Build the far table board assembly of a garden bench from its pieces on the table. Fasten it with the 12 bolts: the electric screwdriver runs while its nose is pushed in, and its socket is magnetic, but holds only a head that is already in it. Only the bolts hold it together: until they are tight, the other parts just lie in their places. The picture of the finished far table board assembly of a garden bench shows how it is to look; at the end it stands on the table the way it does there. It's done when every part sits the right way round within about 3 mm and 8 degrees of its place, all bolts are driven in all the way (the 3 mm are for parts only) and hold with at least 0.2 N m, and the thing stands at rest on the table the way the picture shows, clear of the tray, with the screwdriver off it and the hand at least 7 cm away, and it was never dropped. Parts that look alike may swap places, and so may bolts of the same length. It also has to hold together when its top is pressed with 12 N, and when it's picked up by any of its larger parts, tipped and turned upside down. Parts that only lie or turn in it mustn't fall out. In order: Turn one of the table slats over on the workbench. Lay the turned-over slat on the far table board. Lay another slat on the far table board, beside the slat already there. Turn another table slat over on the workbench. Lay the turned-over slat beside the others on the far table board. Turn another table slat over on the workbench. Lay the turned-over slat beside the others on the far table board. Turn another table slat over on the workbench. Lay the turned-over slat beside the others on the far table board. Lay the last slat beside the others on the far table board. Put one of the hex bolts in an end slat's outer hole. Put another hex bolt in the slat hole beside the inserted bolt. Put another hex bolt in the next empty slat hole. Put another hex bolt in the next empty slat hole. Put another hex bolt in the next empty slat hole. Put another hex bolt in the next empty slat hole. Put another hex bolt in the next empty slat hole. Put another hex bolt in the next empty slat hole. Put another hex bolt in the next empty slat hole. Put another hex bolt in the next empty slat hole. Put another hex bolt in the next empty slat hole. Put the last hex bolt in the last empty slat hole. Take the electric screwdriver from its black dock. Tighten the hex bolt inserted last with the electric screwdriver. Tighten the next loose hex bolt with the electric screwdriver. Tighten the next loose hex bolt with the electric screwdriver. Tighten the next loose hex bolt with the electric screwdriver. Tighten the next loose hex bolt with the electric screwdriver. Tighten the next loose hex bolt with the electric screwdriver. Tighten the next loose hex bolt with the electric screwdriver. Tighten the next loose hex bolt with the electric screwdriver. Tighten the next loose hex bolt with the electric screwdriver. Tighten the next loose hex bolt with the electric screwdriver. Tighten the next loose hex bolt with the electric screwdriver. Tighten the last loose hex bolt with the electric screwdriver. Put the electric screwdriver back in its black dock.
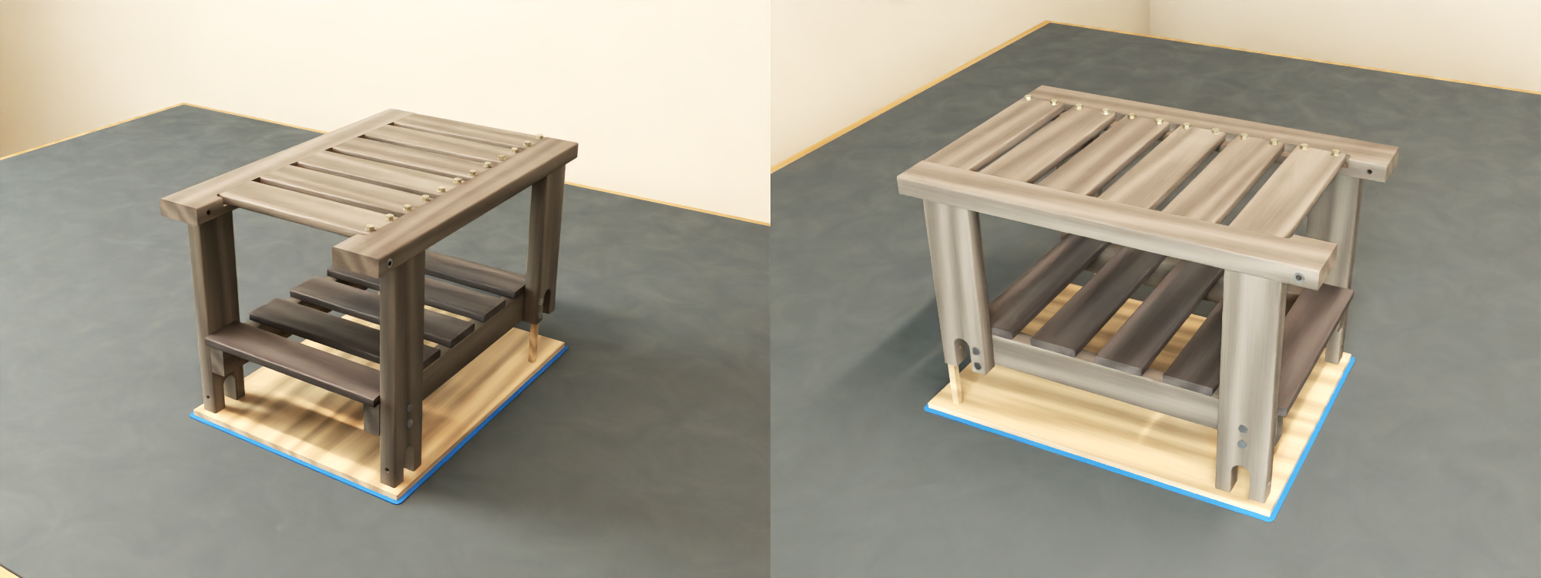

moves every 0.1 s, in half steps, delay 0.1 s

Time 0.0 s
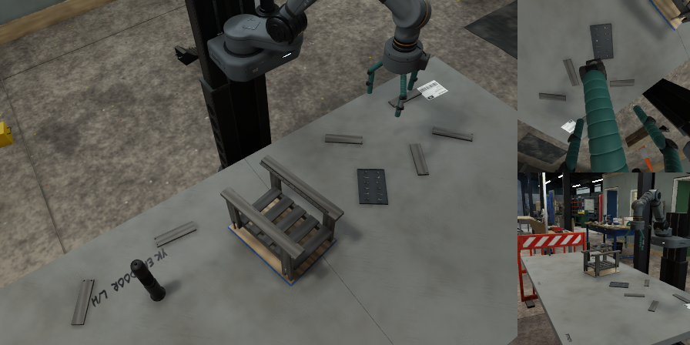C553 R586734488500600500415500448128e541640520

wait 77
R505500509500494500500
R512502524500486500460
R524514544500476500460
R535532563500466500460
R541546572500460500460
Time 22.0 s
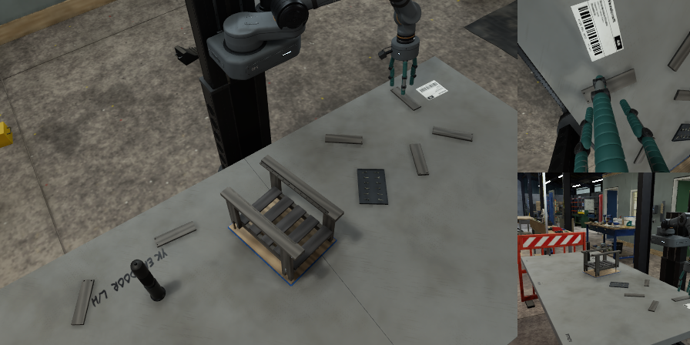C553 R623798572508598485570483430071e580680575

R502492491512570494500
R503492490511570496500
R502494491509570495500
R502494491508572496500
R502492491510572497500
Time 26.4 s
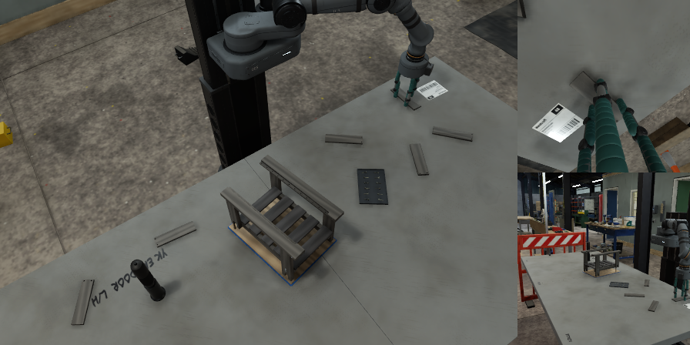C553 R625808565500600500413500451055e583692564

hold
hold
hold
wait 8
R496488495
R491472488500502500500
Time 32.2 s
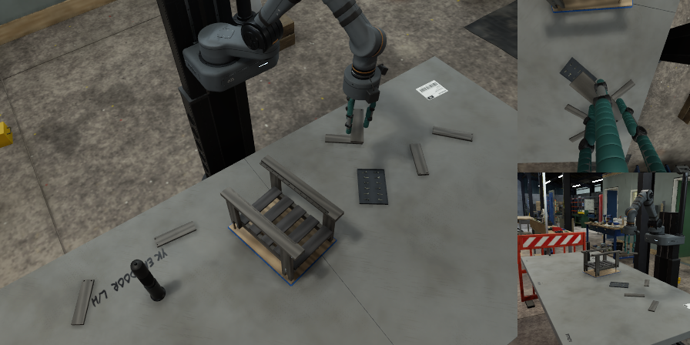C553 R557746476498600498401499515054e521638508

R468496453500512500500
R455496430500518500500
R448496414500520500500
R444496409500522500500
R443496408497522500500
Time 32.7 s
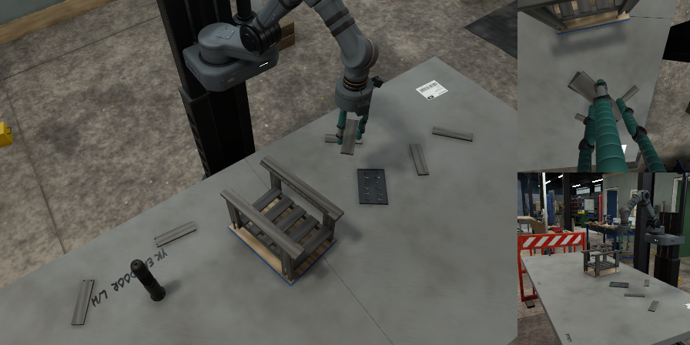C553 R547745460498600499404499529054e515640496

R443494410497522500500
R444494409497522500500
R444496406497524500500
R444498406498524499500
R443496408498522499500
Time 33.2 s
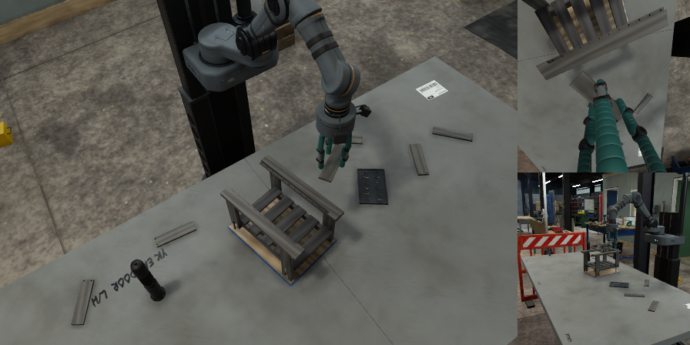C553 R531744435497600498413499549054e506644480

R441496409497522500490
R441496409497522500500
R441498409497522500500
R444502409497522500500
R453508421498518499500
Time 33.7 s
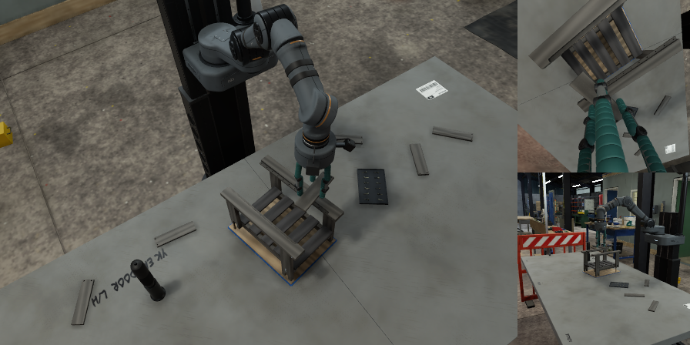C553 R516743410497600498425499566054e497654463

R467514444498512499500
R482514468497508500500
R494508488497504500500
hold
R500498500
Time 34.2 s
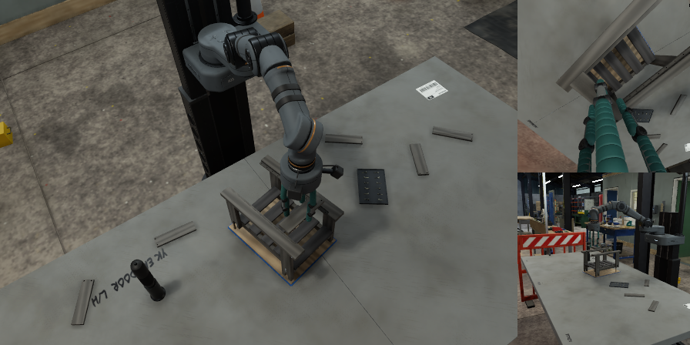C553 R509746400497600497431500572054e494660457

hold
hold
hold
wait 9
R500502500
R502512497
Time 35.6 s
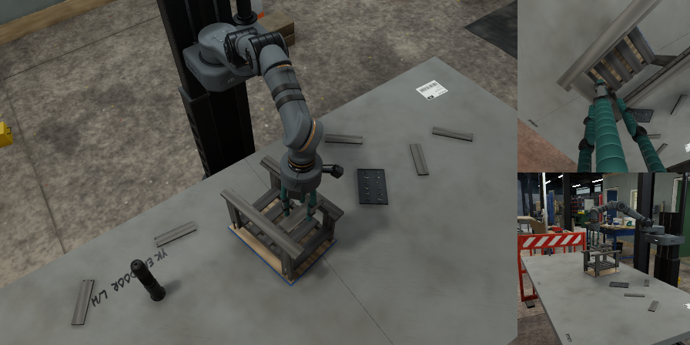C553 R509746400497600497431500572054e494660457

R506524495
R509532495
R511536493498500499500
R509530495
R504524498
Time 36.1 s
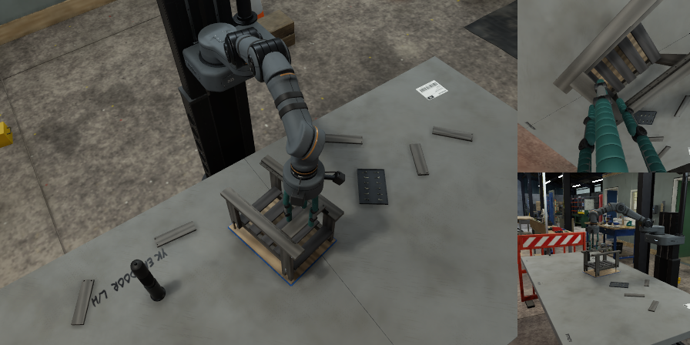C553 R511753398497600497431500572054e496664454

R500516500
R500512500
R503506502
R505502504
R503500502501500498500
